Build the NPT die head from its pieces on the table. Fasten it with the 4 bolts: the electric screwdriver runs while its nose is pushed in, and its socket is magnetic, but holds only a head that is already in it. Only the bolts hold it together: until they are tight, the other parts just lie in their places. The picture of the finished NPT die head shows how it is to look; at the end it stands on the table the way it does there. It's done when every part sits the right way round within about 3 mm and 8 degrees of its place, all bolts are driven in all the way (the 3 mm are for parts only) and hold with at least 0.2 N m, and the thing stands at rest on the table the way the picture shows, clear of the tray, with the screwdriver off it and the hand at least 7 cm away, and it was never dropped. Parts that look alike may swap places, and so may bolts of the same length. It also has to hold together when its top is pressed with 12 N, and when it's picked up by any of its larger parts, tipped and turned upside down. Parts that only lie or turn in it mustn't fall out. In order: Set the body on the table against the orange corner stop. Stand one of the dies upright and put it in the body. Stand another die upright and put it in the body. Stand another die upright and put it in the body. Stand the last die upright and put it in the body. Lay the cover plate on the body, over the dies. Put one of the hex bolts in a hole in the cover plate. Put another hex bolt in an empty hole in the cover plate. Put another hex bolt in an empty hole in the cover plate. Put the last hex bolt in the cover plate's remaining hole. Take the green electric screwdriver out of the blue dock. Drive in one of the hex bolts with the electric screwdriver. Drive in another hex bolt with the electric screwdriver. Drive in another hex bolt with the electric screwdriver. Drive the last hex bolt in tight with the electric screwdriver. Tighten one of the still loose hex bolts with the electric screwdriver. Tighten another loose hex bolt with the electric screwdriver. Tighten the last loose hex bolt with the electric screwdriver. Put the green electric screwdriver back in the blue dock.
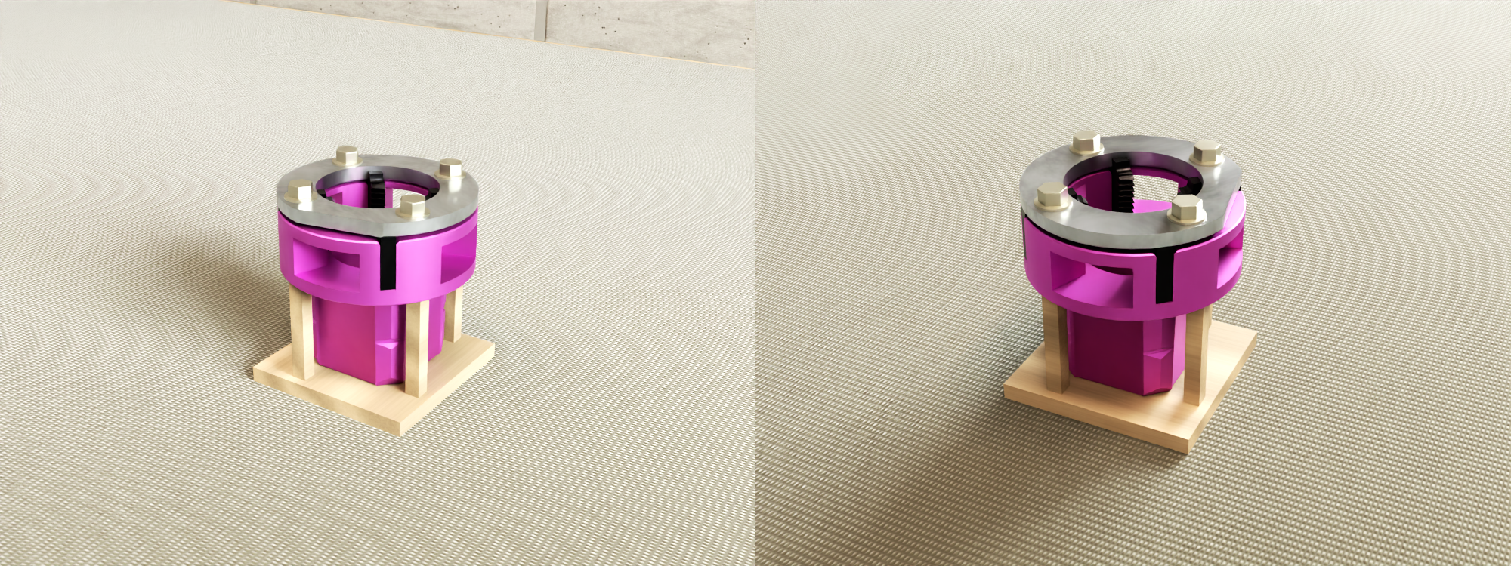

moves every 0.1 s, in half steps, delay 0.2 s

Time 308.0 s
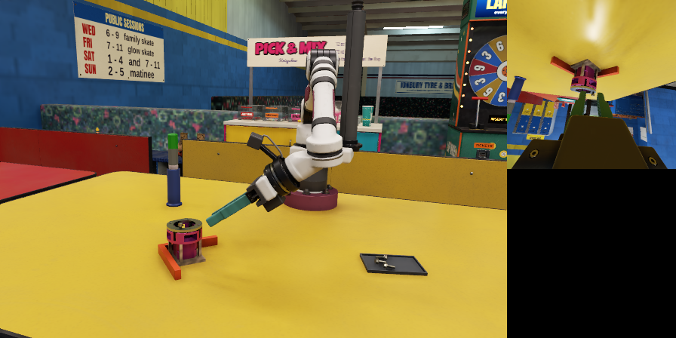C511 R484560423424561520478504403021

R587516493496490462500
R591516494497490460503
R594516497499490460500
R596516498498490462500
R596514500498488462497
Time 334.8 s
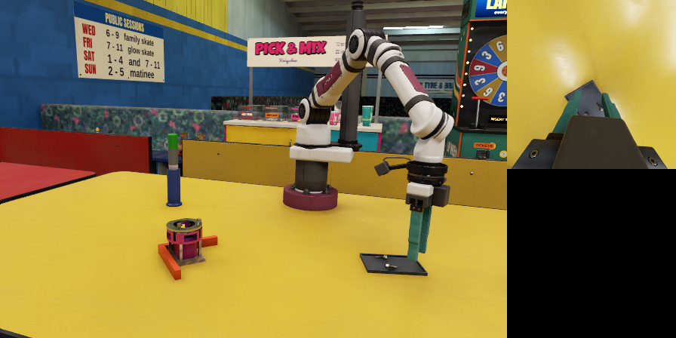C511 R582575421500600500434500424038

R496486507501536504506
R496486505503536505500
R496488507503538505500
R494490507501538504500
R494490507501536504500
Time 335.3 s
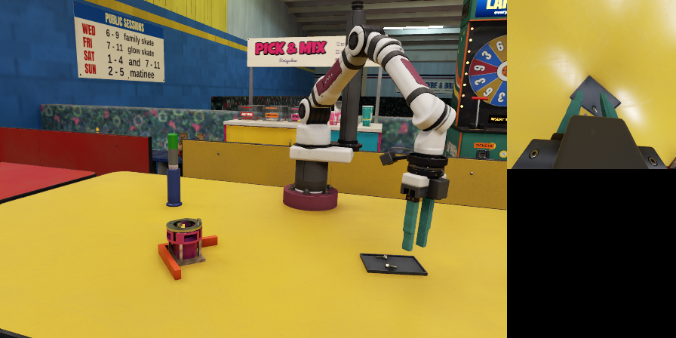C511 R581571423497600502412498452033

R496490505501536504500
R496492505501538504497
R495494505498538506507
R494494507498536506500
R496496507500536506500
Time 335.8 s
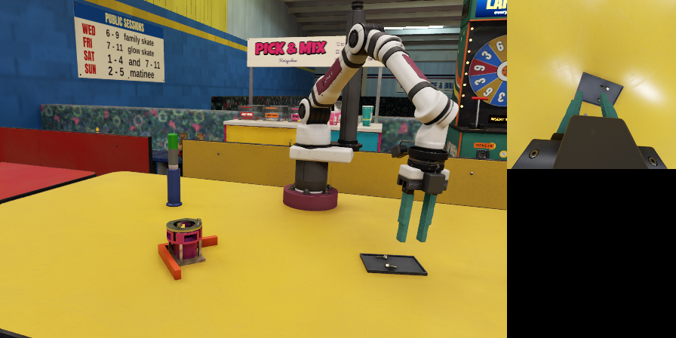C511 R580568425494600504402495483033

R496496505500536506500
R495498505498536506500
R495498505498536506500
R495498505498538506503
R496500505496538505496
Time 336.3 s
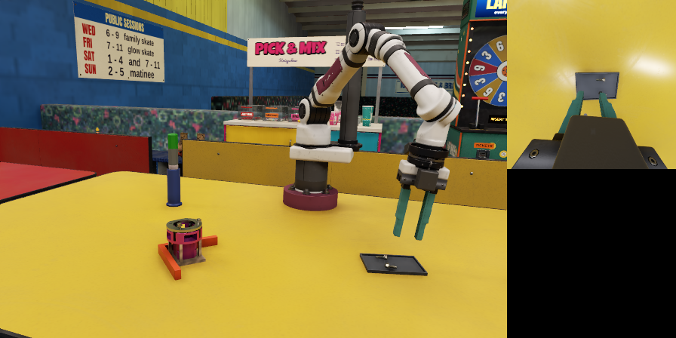C511 R578567426490599505402489518030

R496500507496536505500
R496500505498536506492
R495502505498536508500
R495504505496536507500
R495504505496536507500
